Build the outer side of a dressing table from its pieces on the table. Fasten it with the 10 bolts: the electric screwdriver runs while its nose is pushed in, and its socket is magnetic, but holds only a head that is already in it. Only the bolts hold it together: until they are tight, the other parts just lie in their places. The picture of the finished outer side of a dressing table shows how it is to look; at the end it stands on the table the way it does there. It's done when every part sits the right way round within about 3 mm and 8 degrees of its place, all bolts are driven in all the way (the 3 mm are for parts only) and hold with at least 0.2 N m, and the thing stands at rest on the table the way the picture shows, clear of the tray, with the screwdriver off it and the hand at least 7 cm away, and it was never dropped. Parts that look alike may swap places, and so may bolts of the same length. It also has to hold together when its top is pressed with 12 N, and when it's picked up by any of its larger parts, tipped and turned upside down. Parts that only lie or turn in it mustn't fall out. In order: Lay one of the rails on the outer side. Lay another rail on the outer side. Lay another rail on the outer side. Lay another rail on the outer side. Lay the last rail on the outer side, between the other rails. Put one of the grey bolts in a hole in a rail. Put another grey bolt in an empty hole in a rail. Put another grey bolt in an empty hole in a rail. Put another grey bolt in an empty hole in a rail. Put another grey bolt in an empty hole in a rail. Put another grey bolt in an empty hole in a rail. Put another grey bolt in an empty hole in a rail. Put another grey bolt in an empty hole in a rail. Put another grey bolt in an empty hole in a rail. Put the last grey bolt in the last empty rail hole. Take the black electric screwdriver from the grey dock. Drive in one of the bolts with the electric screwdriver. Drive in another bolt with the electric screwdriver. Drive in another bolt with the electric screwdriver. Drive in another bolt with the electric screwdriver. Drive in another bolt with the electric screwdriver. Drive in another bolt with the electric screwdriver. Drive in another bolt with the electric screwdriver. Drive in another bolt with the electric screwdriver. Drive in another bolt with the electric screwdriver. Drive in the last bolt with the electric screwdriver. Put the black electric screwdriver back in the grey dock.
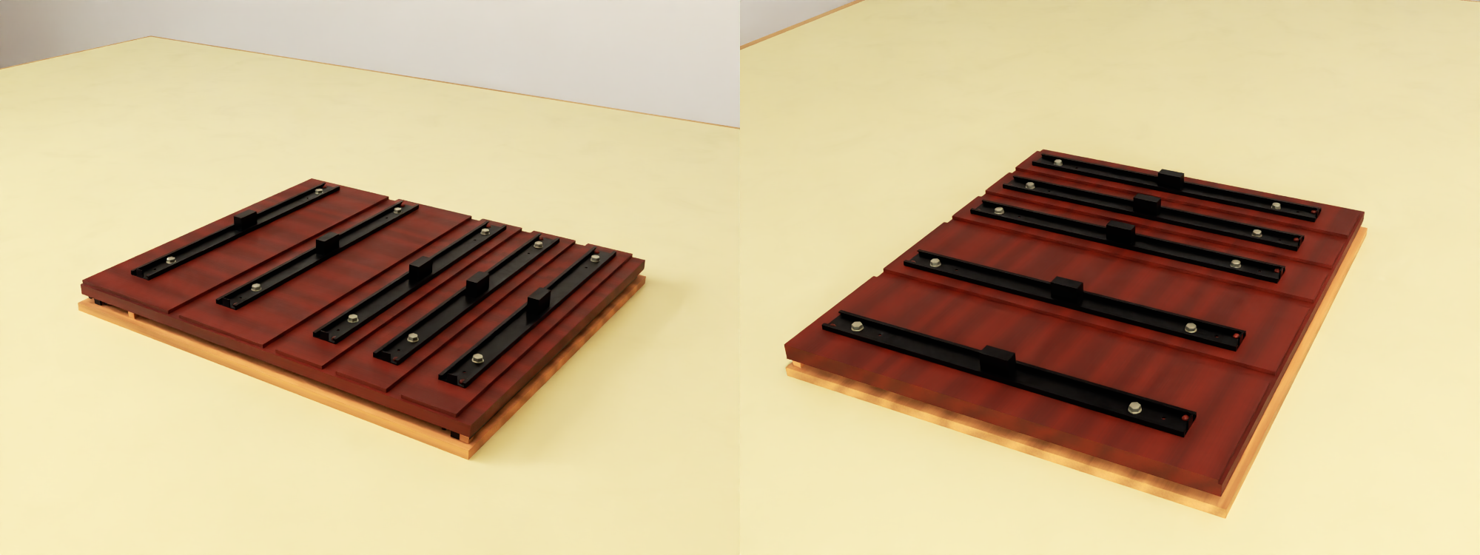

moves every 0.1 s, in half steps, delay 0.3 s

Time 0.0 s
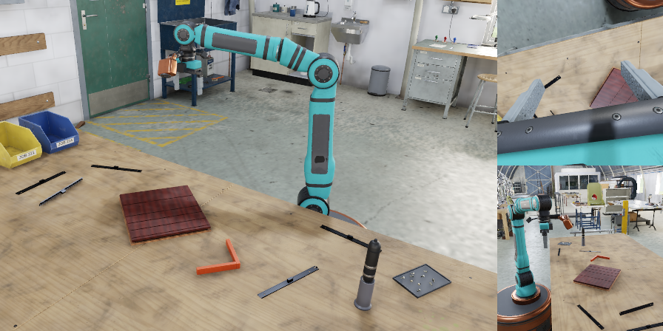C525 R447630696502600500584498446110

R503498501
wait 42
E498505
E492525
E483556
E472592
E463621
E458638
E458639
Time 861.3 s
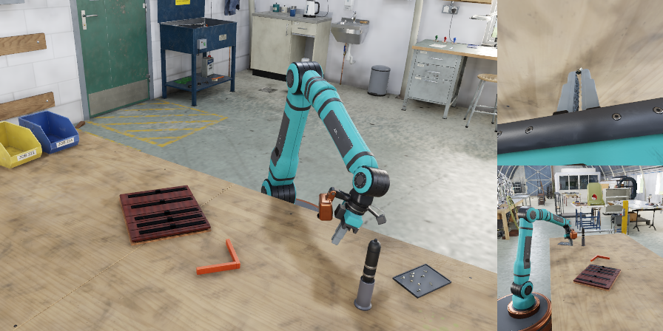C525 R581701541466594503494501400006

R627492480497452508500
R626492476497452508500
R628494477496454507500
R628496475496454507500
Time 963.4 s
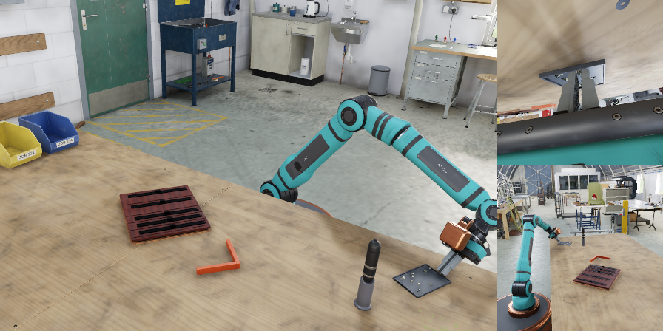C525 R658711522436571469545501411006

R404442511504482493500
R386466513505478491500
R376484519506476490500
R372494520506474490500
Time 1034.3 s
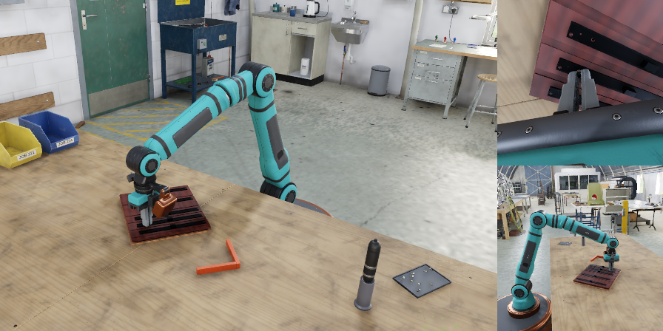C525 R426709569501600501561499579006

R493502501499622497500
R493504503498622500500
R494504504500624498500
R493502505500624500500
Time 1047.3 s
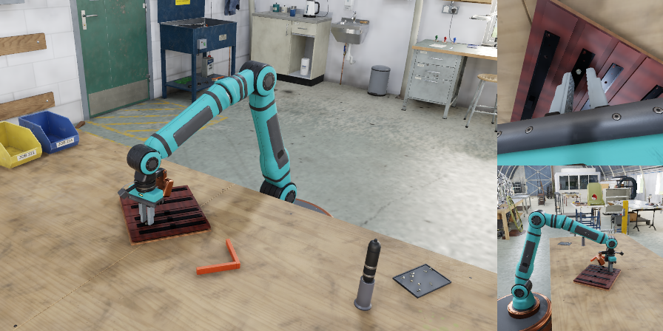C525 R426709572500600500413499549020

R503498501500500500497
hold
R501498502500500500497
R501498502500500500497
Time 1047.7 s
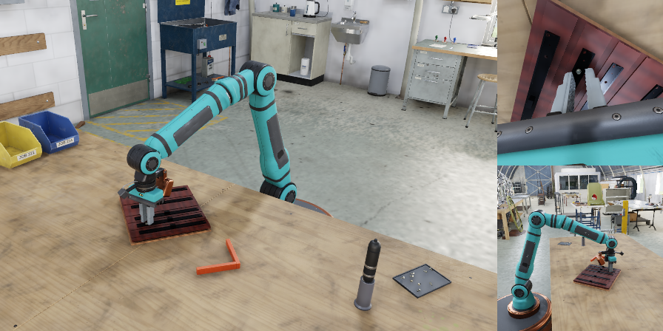C525 R426709572500600500413500549017

R501498502500500500497
R503498501500500500505
hold
hold
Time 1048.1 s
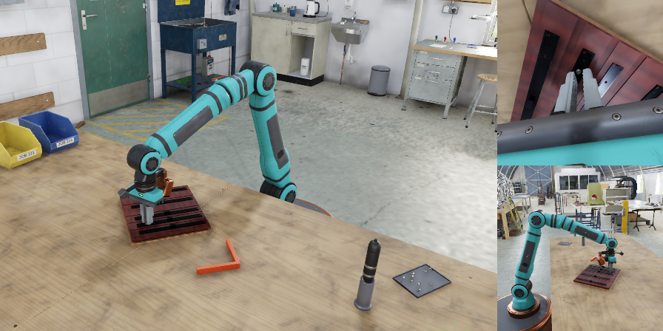C525 R426709572500600500413500549011

R500496500
hold
hold
hold
R503498501
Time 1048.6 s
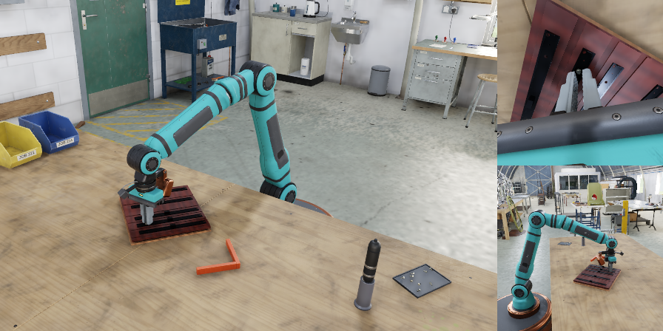C525 R426709572500600500413500549011

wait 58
R502494499
R503486496501492502500
R505480488501484502500
R506480478500470500500
R507486470500458500500
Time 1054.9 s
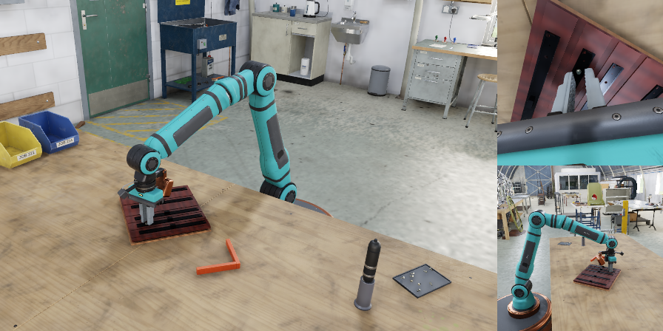C525 R426709572500600500413500549016

R507494464500448500500
R509496462501444502500
R509498460501444502500
R510498459500444500500
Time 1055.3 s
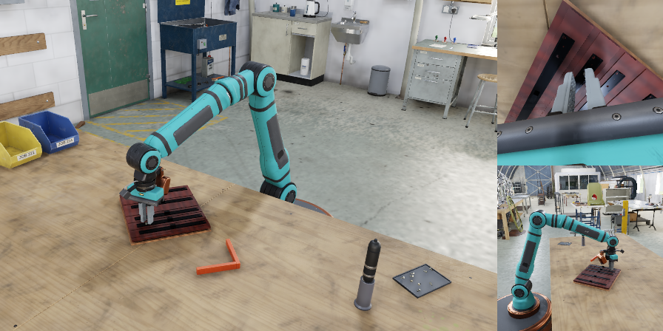C525 R427706568500600501405500532016

R507498459500444500500
R509498460500444500500
R508498464500450502500
R508498471500460502500
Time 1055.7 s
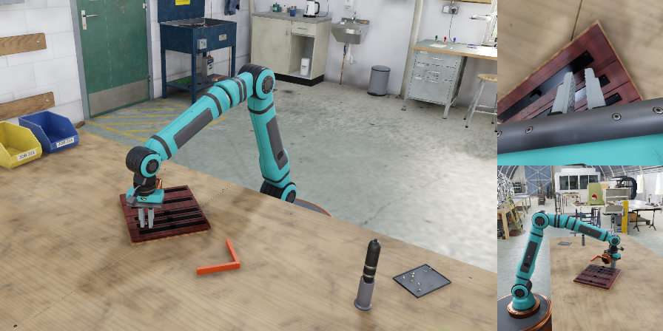C525 R428706561500600501400500499016

R506498481500470500500
R506500487500480500500
R502500492500486500500
R502500494
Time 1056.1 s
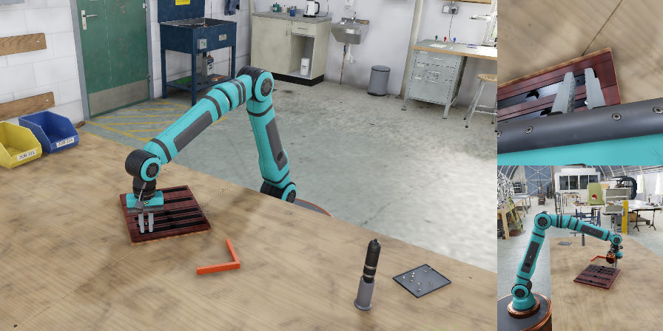C525 R429706555499600501404500474016

R501500498500496500500
R501500498
hold
hold
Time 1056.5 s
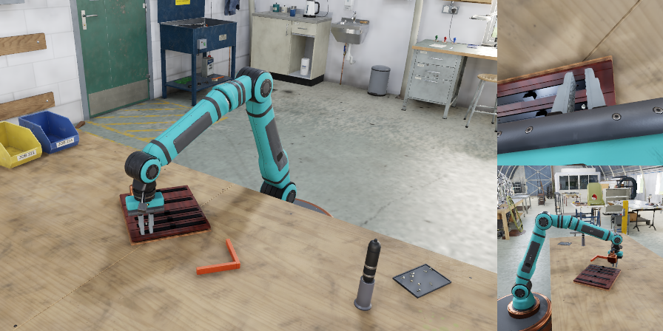C525 R429707553500600501407500464016

R502498501
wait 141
R501502503
R499508502
R499510504
R499510502
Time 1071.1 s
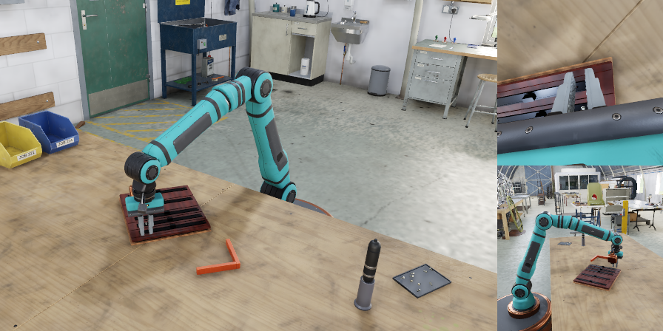C525 R429707553500600501407500463016

R501506503
R504506501
R503502503
R503502503
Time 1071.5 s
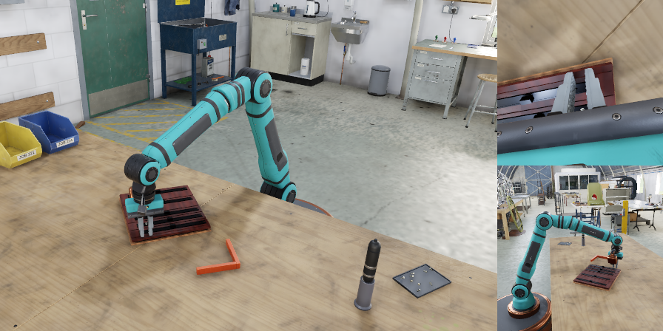C525 R429709553500600501407500463016

R500498504
R500498504
R500496504
R500496504
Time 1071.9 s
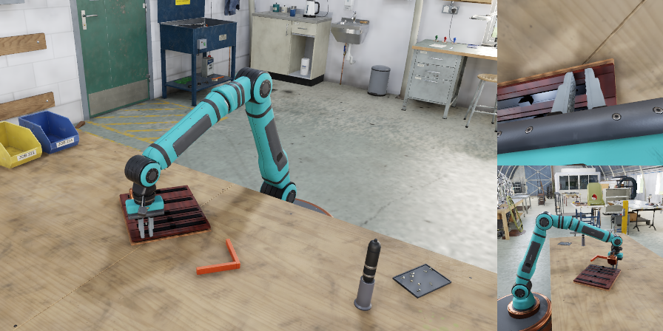C525 R429710554500600501407500463016

hold
R500498504
R501498503
hold
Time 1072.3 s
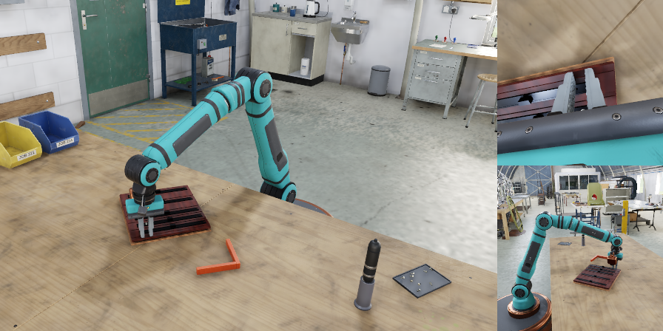C525 R429710554500600501407500463016

hold
R501496498
R501496496
R502496494
R503492497
R504490500
R504490500
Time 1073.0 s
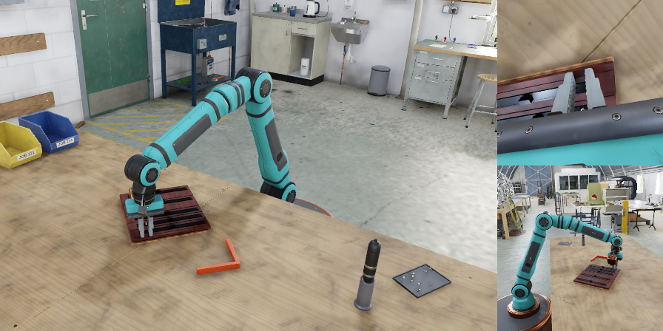C525 R429710554500600501407500463016

hold
R502496501
hold
hold
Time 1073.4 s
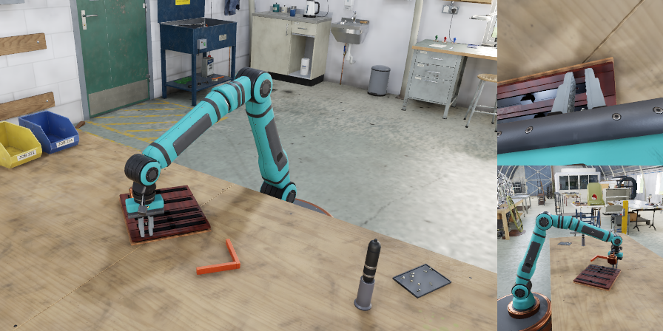C525 R429709554500600501407500463016

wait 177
R504484500
R511464500
R535452499502494501500
R572456498507484505500
R607470496510476506500
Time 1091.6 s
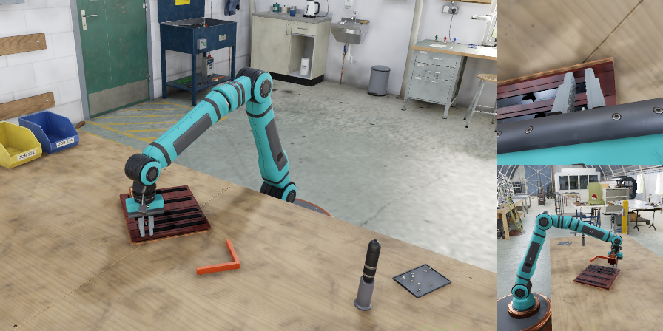C525 R429708554500600501407500463016

R628484492512472507500
R634492493513470506500
R633498493512470507500
R633500495510470506500
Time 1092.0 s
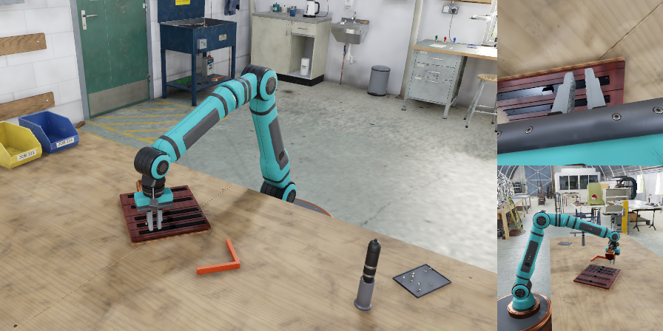C525 R439702553498600504410499457016

R638500494510472507500
R637500495510470507500
R636502495511470509500
R633502495511470509500
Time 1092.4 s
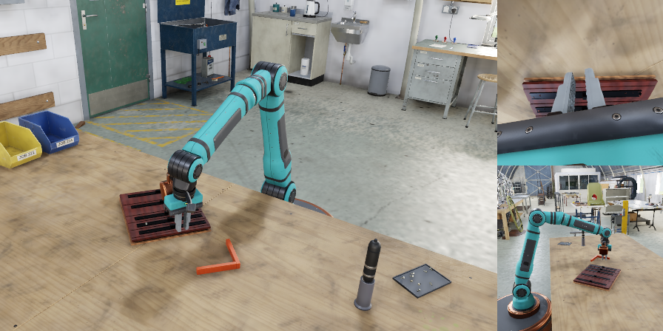C525 R461701552492599510419499442016

R631500494510470510500
R630500496508472509500
R629496497508472509500
R631496499508472509500
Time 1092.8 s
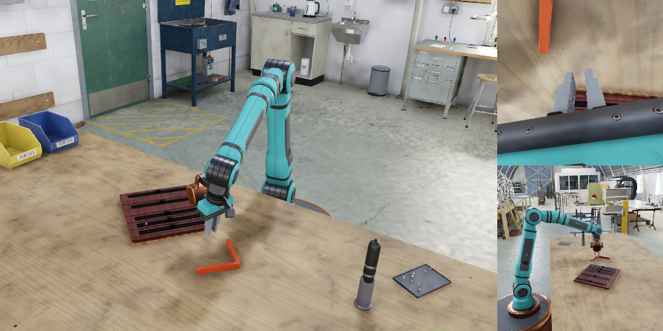C525 R481701551486598514429499430016

R636496498508470511500
R637496491508470512500
R637498485506470510500
R635500479506470510500
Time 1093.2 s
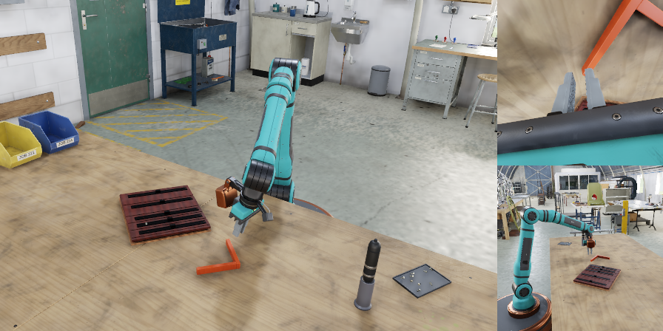C525 R503701550477596516442499419016

R633502475505470511500
R633502469504470514500
R631502461503470514500
R628498454502472512500
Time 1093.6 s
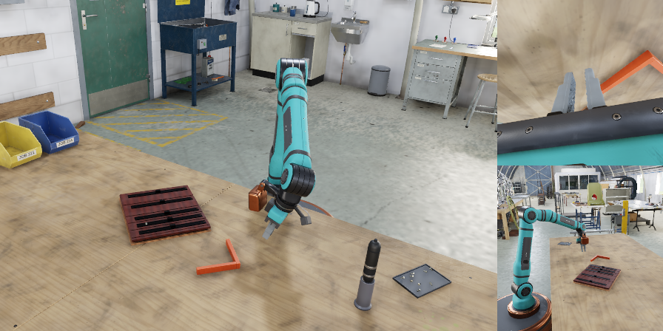C525 R526701548467593515457500410016

R623494449503472512500
R619492450503472512500
R620492450503470514500
R622496452500470514500
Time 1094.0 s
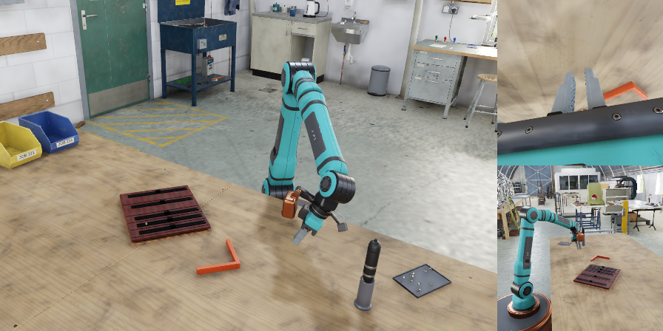C525 R551702541456589510476499403016

R623498451500470514500
R625498449499472512500
R626496446498472512500
R627494444498470514500
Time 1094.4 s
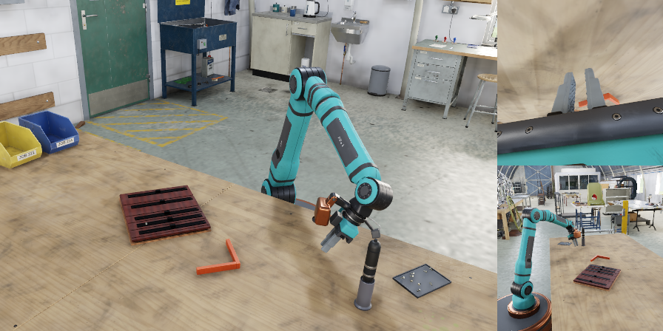C525 R571701532448585504493500400016

R627494444497470514500
R626492446497470514500
R625488445496472514500
R624490444495470513500
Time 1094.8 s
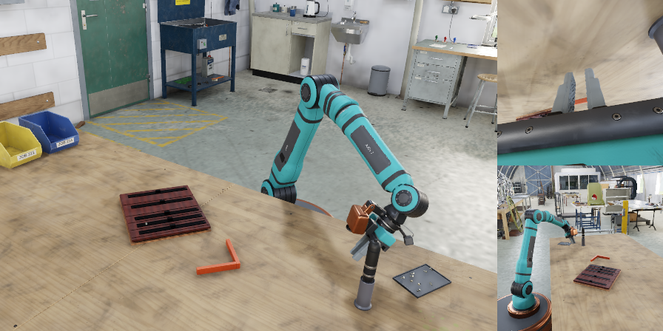C525 R593701522441581494510500400016

R626494443495470513500
R618506447494472513500
R606514452494474511500
R579526465495480509500
